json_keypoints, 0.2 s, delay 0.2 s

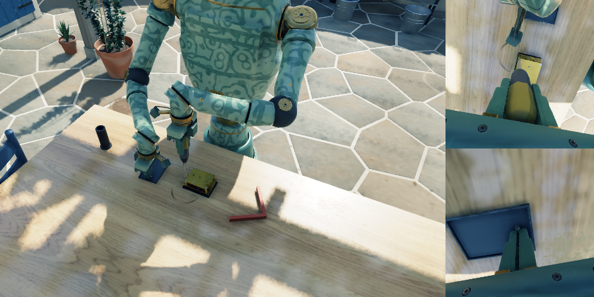R 452 -147 16, 1 -12 -99, 99 11 0, 2. L 435 12 224, 0 -2 -100, -100 0 0, 31. Base. Camera 1056 404 983, -64 -26 -72, -41 91 3
{"right": {"points": [451.1, -133.4, 135.3, 441.3, -148.5, 16.2, 463.1, -146.1, 16.1]}, "left": {"points": [435.3, 14.0, 343.8, 409.9, 11.9, 223.8, 460.6, 12.0, 223.8]}, "base": [0.0, 0.0, 0.000]}

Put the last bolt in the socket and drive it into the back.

{"right": {"points": [450.6, -133.4, 147.0, 441.9, -148.5, 27.8, 462.0, -146.2, 27.8]}, "left": {"points": [435.2, 13.9, 344.8, 425.2, 11.8, 224.8, 445.2, 11.9, 224.8]}, "base": [0.0, 0.2, 0.000]}
